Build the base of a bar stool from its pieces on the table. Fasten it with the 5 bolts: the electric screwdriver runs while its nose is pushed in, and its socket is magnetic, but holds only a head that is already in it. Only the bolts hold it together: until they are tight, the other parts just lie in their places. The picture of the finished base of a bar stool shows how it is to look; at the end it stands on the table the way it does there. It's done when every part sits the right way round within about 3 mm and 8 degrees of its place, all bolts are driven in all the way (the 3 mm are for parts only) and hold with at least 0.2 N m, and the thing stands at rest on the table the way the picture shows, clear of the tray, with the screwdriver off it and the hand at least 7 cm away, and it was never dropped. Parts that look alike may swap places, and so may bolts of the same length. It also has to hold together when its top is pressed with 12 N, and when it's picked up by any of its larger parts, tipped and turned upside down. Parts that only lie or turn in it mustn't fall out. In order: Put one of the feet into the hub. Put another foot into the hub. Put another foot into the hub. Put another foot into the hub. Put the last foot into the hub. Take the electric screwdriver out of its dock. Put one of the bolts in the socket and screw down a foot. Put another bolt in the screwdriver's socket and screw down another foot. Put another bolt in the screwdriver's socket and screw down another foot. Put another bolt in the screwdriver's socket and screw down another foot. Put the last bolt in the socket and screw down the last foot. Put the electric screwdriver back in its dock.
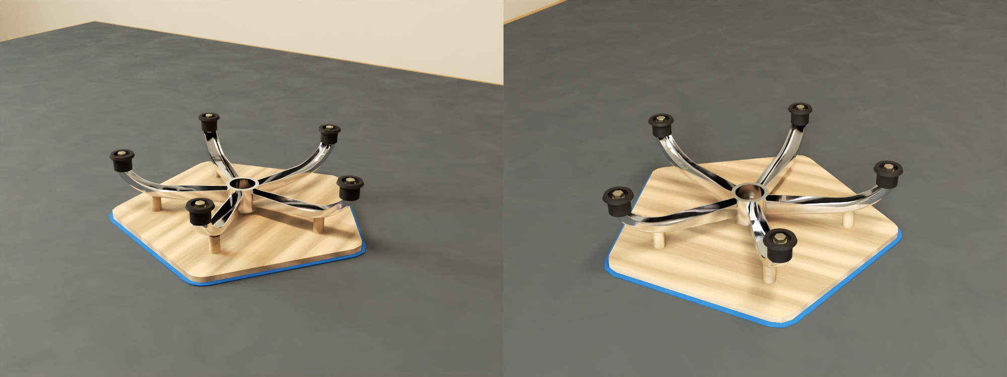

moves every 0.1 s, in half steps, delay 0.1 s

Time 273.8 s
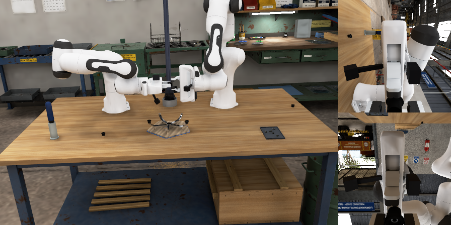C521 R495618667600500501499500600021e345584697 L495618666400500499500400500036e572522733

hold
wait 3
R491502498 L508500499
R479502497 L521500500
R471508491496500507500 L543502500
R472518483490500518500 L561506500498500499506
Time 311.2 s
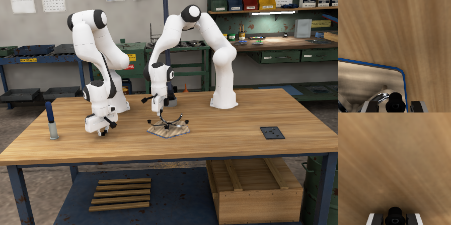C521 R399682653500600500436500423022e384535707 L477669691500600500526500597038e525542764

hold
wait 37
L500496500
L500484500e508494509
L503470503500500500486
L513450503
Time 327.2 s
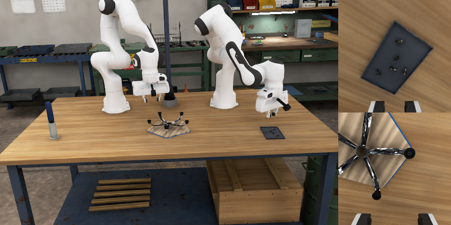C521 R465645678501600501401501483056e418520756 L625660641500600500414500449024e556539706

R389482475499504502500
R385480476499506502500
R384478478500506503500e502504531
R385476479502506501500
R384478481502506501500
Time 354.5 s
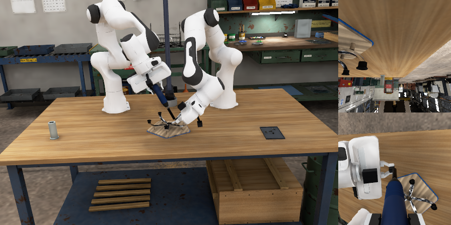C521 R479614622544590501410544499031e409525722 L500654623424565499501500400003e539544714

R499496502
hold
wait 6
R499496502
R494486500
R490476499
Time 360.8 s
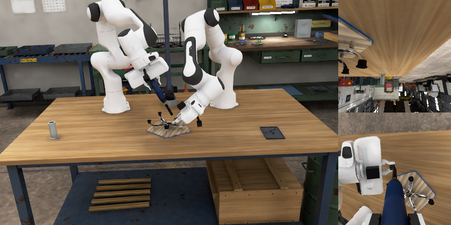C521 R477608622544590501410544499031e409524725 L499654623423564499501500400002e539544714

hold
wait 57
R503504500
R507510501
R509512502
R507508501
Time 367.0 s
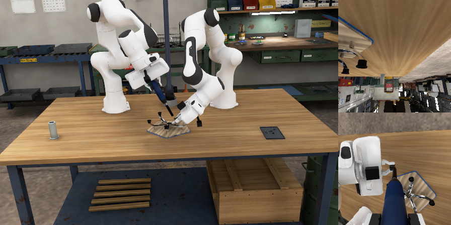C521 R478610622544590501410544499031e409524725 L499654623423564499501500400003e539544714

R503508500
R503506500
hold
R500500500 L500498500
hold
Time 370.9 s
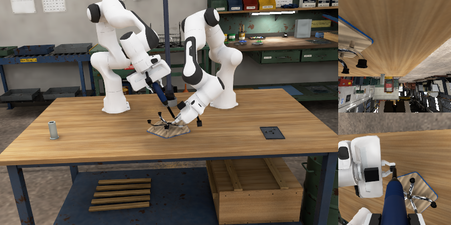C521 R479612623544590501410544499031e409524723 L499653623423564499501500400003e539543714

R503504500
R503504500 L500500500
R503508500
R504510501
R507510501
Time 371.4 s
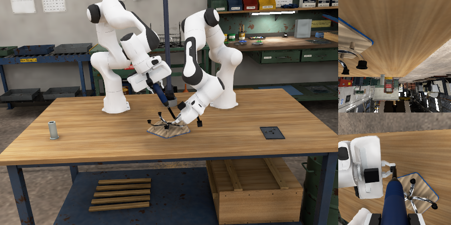C521 R480613622544590501410544499031e409525722 L499654623424564499501500400003e539544714

R507510501
hold
R502504501
R499494502
R497490500
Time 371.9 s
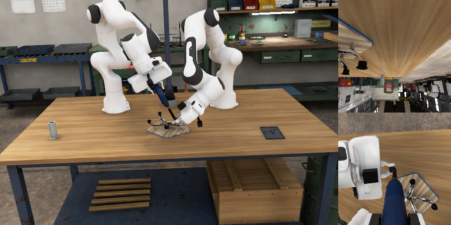C521 R480614622544590501410544499031e409525722 L500654623423564499501500400002e539544714

hold
hold
hold
hold
hold
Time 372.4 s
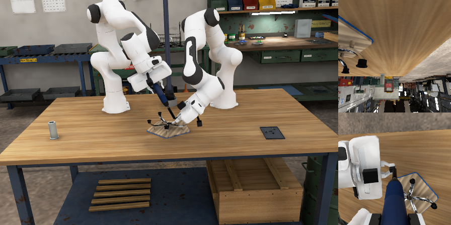C521 R480613622543590501410544499031e409525722 L499653623423564499501500400002e539543714

hold
hold
hold
hold
hold
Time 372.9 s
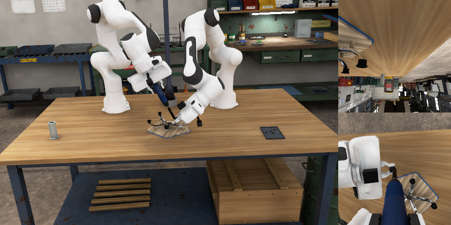C521 R480613622543590501410544499031e409525722 L499653623423564499501500400002e539543714

hold
hold
hold
hold
hold
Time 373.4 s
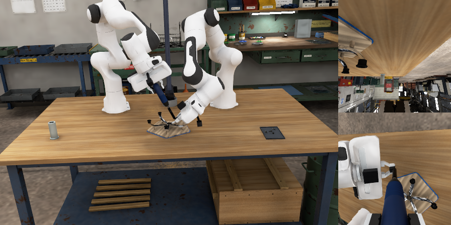C521 R480613622544590501410544499031e409525722 L499653623423564499501500400002e539543714

hold
hold
hold
hold
hold
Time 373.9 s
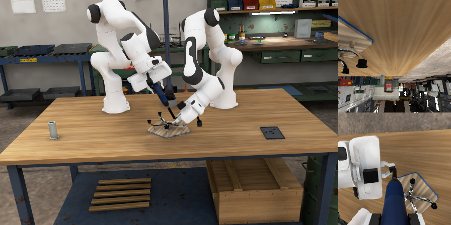C521 R480613622544590501410544499031e409525722 L499653623423564499501500400002e539543714

hold
hold
hold
hold
hold
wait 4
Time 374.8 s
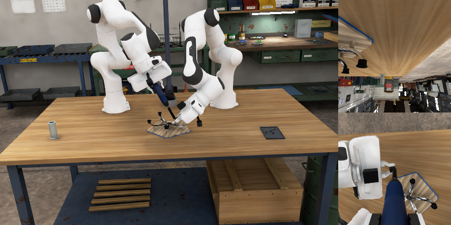C521 R480613622544590501410544499031e409525722 L499653623423564499501500400002e539543714

hold
hold
hold
hold
hold
L500502500500500500524
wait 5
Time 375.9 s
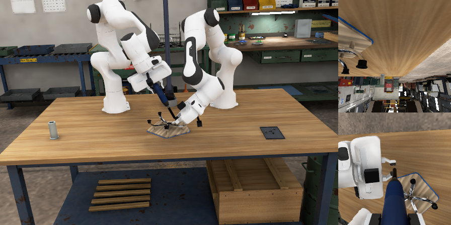C521 R480613622544590501410544499031e409525722 L499654623423564499501500400026e539544714

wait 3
L507494501
L517486502
L538480502498500499500
R500498500 L557480505498502496485
R506498505 L578488508495504493500e525480508
R515498513500500503500 L594496511494508489500
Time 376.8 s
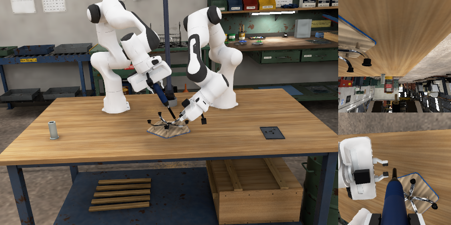C521 R480613622544590501410544499031e409525722 L507650624424565499501499400026e543540715

R530498524501500508500 L603508516492510485500
R542498531499500513500 L605516517490510484500
R551500542500500518500 L599522520490512481500e513492501
R559502551500500524500 L600522519490512481500
R563502555499498528500 L599522518490514478500
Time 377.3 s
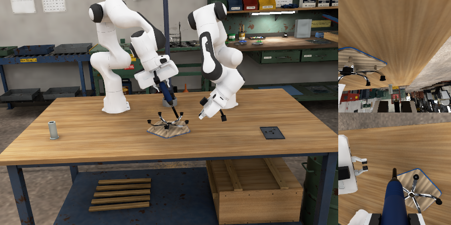C521 R488613629535594501406535500031e412524724 L532652628433574499492491401011e549536716

R563500555501498530500 L600524516490514478500
R562498554499500528500 L596522515490516478500e501502496
R562496554500500527500 L597520513490516478500
R559502551500498521500 L593516512491518476500
R552508543501498517500 L593516512491518476500
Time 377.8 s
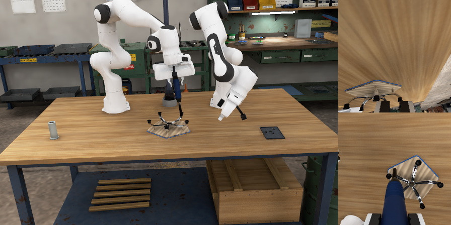C521 R504614644509600500400509500031e418526724 L558658632447585499476484404011e551535715

R540522533502500510500 L592516514493518475500e494508492
R525530520502500504500 L594518514493518475500
R511530509 L594520514493518475500
R503522505 L596520518494518476500
R502510501 L596518521496518478500e493516481
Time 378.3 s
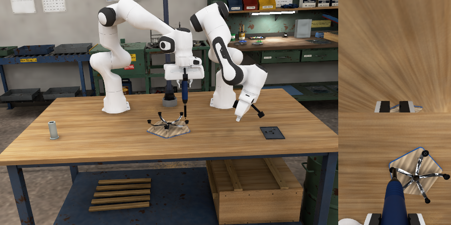C521 R513619651500600501400500500031e423529720 L583662636467594500457485411011e552537712

R500502500 L599514518496516478500
R500498500499500502500 L600516516496516478500
L599518515496516480500
L599520515497516482500e505528464
L599520515497514482500
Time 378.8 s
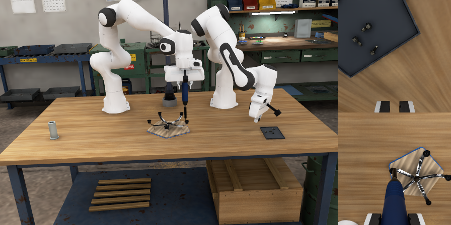C521 R513621651500600500400500499031e423529719 L608667641485599500441491420011e552541706

L590526518499512483500
L579532519499510486500
L559536515499508489500
L543536511499504492500
L523530507
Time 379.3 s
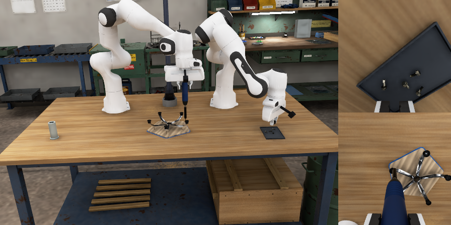C521 R513621651500600500400500499031e423529719 L630674645498600500432499427011e556549696

L509524505e500520484
L500514500
hold
hold
hold
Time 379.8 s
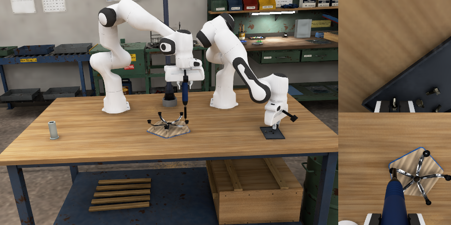C521 R513621651500600500400500499031e423529719 L634679646500600500431500427011e557553692

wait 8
R502498504
R505500507
R508502509
R509502511
R508502512
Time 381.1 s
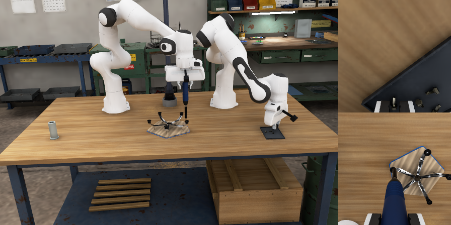C521 R514621653500600500400500499031e423529720 L633679646500600500431500427011e557553692

R506502511
R505504507
R503506503
R499508502
R497508500
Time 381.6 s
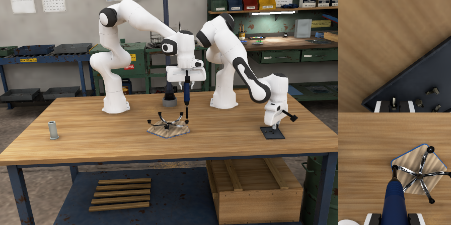C521 R515623655499600500400499499031e424529720 L633679646500600500431500427011e557553692

R498506499
R500506500
R500504500
hold
hold
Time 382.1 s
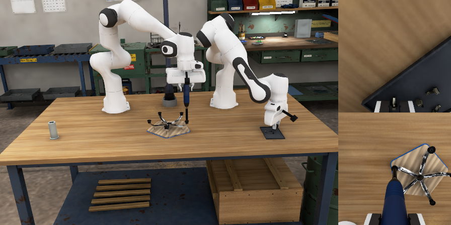C521 R515625655500600500400500499031e424529719 L633679646500600500431500427011e557553692

hold
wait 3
R499500502
R499502502
R500502500
R500504500
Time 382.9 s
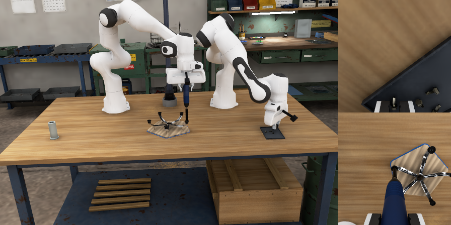C521 R515625655500600500400500499031e424529719 L633679646500600500431500427011e557553692

R502504501
R500504500
hold
hold
hold
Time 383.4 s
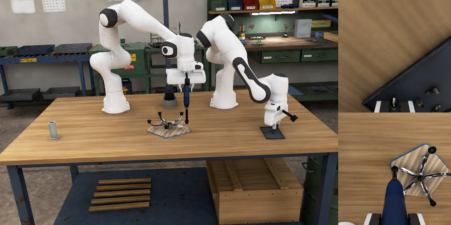C521 R515626655500600501400500499031e424530719 L633679646500600500431500427011e557553692

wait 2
R500506500
R500508500
R500510500
hold
R499508502
R499508502
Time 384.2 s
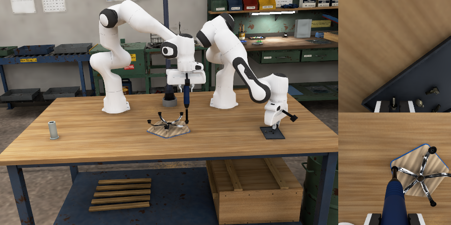C521 R515626655499600501400499499031e424530718 L633679646500600500431500427011e557553692

R499510502
hold
hold
hold
hold
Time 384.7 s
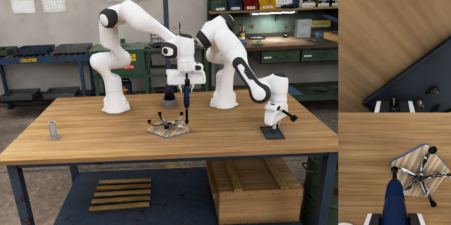C521 R515627655499600500400499499031e424530718 L633679646500600500431500427011e557553692

hold
R499510502
hold
hold
R500510500
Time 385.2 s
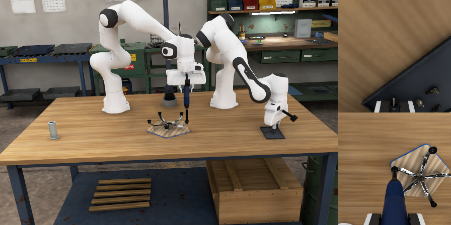C521 R515627655499600500400499499031e424530718 L633679646500600500431500427011e557553692

hold
L500504500500492500500
L500508503500488500500
R499510502 L500512503500490500500
L499510502
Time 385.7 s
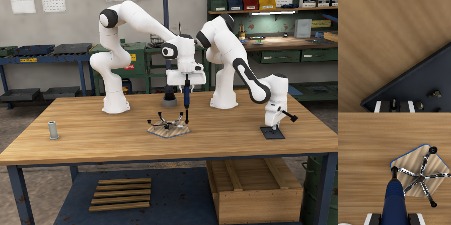C521 R515627655499600500400499499031e425530718 L633680646500600500435500424011e557554692

L500506500
L500502500
hold
R497510500 L500500500500500500497
hold
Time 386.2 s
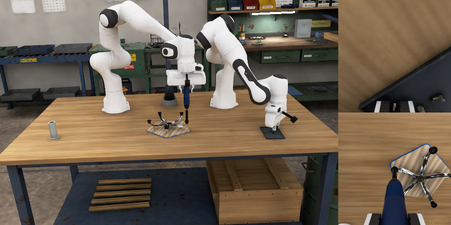C521 R515627655499600500400499499031e425530718 L633681647500600500436500423011e557555691

R500510500 L500502500
R500510500
hold
hold
R499510502
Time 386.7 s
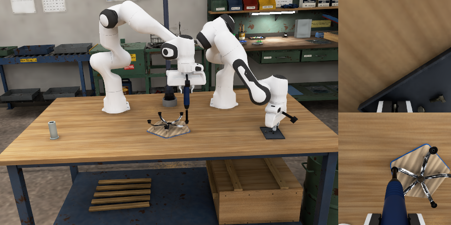C521 R515628655499600500400499499031e425530718 L633682647500600500436500423006e557555691

L497498500
L496498502500500500505
L496498502
hold
hold
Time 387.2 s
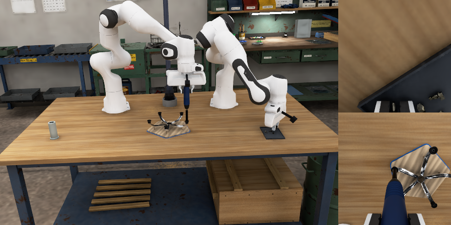C521 R515628655499600500400499499031e425530718 L633681647500600500436500423011e557554691

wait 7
L500502500
L501504498
L501506498
hold
hold
L500502500
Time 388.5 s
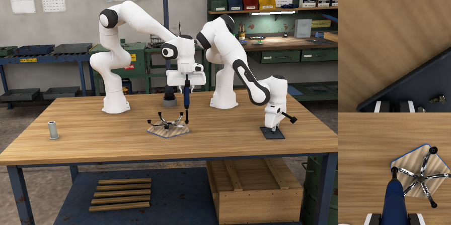C521 R515628655499600500400499499031e425530718 L633682647500600500436500423011e557555691

hold
L500502500
L500502500
hold
L500502500
L500504500
hold
L500500500
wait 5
L500500500500500500489
hold
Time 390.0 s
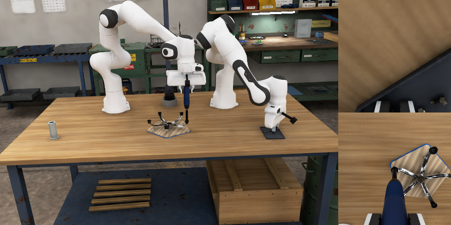C521 R515628655499600500400499499031e425530718 L633683647500600500436500423011e557555691

L500502500
hold
hold
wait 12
R499508502 L500498500
R499498502 L499488502
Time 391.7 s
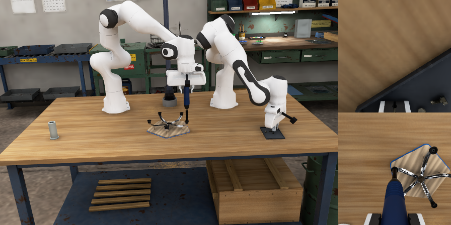C521 R515628655499600500400499499031e425530718 L633683647500600500436500423003e557555691

R496482502 L494472500
R493460499501500498500 L483454495500498503500
R487438494501500496500 L467444492500496506500
R472426478499500489500 L441446488501492508500
R454434462500500482500 L417456486502490513500e476462551
